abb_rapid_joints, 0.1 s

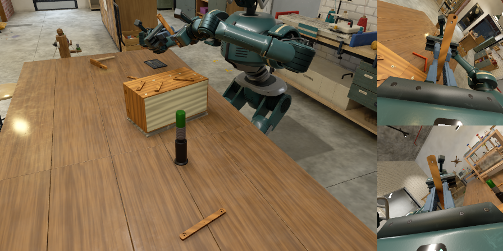R joints 64 41 -53 102 -13 36 -49, 466 -14 1110, 0 94 34, 86 17 -48, 15. L joints 104 45 -84 99 -31 48 -18, 455 10 1098, 0 -94 -34, -87 -17 47, 15. Torso joints 256. Base. Camera 1064 917 1373, -51 -68 -53, -80 60 0
T_ROB_R: MoveAbsJ [64.0,40.6,-53.1,101.8,-12.7,35.8,-49.5], vmax, fine, tool0;
T_ROB_R: g_MoveTo 15.0;
T_ROB_L: MoveAbsJ [104.4,45.2,-84.3,98.7,-31.3,47.7,-17.8], vmax, fine, tool0;
T_ROB_L: g_MoveTo 14.6;
Set_torso [255.8];
Set_base [0.0,0.0,0.0];

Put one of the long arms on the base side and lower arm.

T_ROB_R: g_MoveTo 0.0;
T_ROB_L: g_MoveTo 29.6;
Set_base [-0.1,-0.2,0.0];
